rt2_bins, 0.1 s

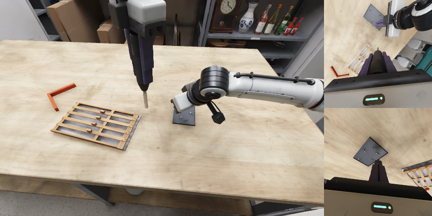R 516 -145 63, 48 12 -87, -30 95 -4, 3. L 469 -16 275, 0 0 -100, -88 -47 0, 36. Base. Camera 148 -13 495, 66 -11 -74, -16 -99 0

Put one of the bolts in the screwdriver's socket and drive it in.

0 125 132 129 109 114 159 244 128 128 128 128 128 128 202 128 128 128
